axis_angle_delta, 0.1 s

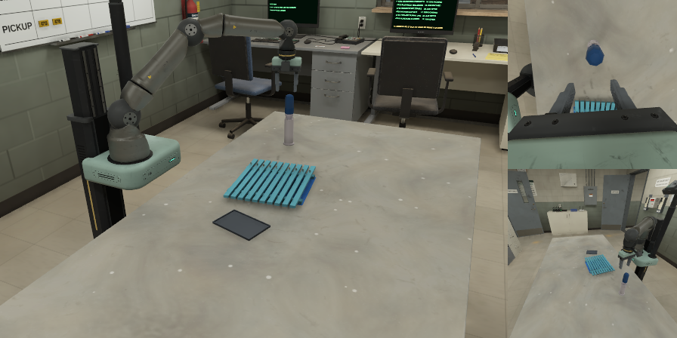R 477 452 253, 0 1 -100, 96 27 0, 60. Base. Camera 1154 -1185 725, -41 81 -42, 90 44 -2

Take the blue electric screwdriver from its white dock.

position: 0.0 0.2 -0.1; rotation: -0.98 0.16 0.12 0.2
base: -0.1 3.3 0.0
